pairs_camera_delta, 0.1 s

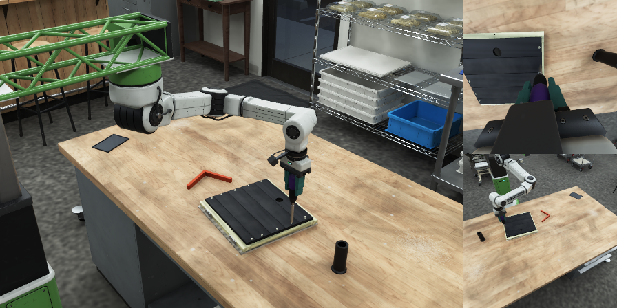R 206 114 1622, 1 87 49, 63 38 -68, 35. Base. Camera 1077, -1 -87 -49

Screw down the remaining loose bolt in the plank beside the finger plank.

position x=-1 y=+1 z=-1 rotation rx=-0.2 ry=+0.0 rz=+0.0 grip=-35
